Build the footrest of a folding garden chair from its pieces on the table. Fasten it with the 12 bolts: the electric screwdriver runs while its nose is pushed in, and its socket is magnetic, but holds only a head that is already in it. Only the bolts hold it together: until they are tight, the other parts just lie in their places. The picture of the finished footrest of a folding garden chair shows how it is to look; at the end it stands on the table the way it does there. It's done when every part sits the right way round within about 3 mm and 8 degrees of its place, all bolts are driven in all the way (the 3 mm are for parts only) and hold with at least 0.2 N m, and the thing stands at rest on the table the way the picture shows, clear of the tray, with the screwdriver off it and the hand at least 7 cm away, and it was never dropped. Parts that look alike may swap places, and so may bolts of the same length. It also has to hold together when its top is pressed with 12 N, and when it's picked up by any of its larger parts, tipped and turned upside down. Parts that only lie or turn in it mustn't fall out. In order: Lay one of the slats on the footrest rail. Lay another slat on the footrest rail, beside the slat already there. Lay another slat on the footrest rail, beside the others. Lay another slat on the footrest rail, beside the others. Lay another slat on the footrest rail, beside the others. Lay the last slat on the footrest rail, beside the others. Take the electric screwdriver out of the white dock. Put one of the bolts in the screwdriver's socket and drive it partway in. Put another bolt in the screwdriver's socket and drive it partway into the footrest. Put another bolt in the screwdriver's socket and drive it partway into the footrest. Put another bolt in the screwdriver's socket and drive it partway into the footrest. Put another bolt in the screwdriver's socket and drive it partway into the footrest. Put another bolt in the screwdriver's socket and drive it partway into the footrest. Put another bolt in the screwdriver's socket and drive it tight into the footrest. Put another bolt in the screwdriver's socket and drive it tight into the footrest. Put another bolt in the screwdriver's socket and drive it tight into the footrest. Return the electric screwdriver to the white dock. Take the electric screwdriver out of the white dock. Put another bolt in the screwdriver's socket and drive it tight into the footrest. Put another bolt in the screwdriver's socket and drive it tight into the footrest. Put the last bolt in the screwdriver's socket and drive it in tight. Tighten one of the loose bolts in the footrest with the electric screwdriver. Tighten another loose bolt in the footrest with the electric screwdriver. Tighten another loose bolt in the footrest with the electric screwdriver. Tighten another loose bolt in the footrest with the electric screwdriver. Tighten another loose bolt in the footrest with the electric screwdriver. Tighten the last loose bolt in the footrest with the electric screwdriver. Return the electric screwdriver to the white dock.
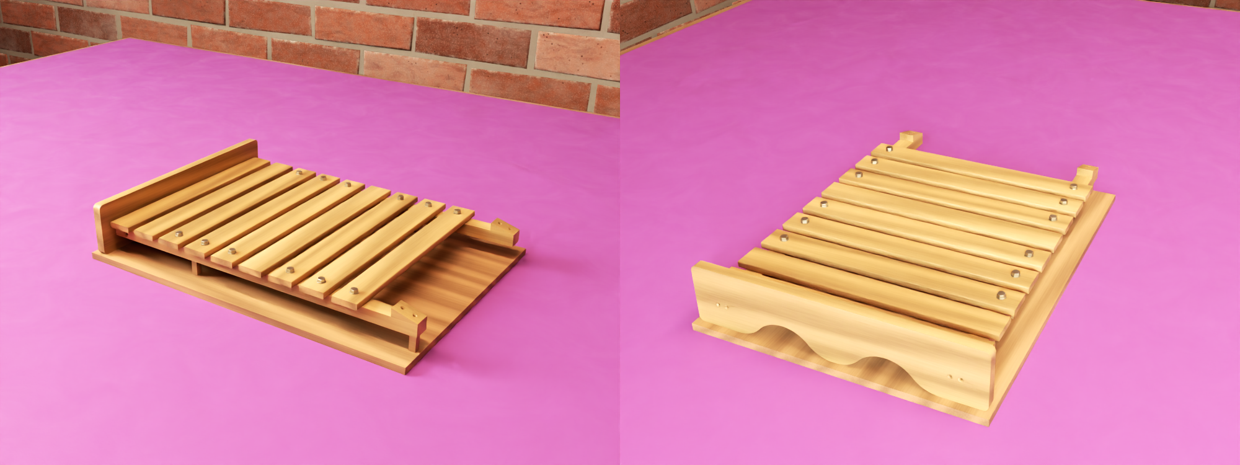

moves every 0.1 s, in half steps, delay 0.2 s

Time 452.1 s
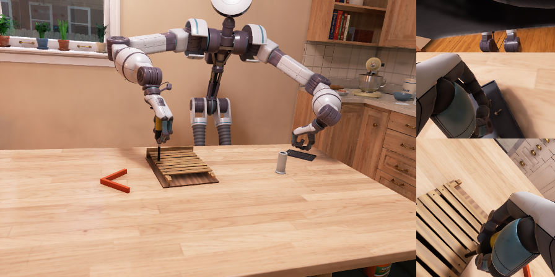C517 R459600570488599505559511420020t522539653i534578654m509580654e388520681 L632628653509598515584500446000t524450633i528435635m509445588e665553731

R501508499i498491497
R500508500
R500508500
R500508500
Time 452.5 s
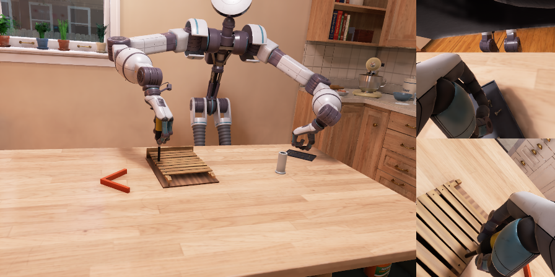C517 R459600570488599506559512420020t522539653i534578654m509580654e389521680 L632628653509598515584500446000t524450633i528435635m509445588e665553731

hold
hold
hold
hold
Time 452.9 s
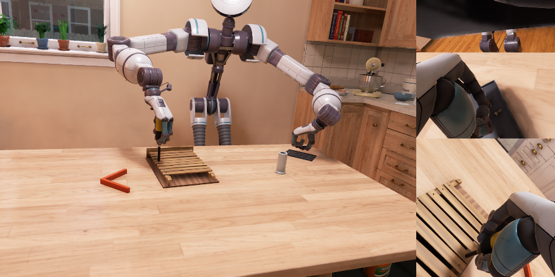C517 R459601570488599506559512420020t522539653i534578654m509580654e389521680 L632628653509598515584500446000t524450633i528435635m509445588e665553731

hold
hold
hold
hold
